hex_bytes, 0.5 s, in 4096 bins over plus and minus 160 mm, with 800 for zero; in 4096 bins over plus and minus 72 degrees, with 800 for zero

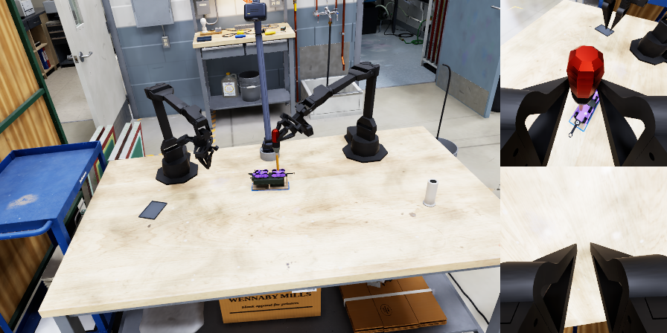R -256 839 1406, 0 100 0, -18 0 -98, 16. L 46 756 1446, -74 57 -34, -42 0 91, 30. Camera 1003, -5 52 85, 100 9 0

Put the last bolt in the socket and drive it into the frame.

800800800800800800C1F7C58018138007F67FFB2C
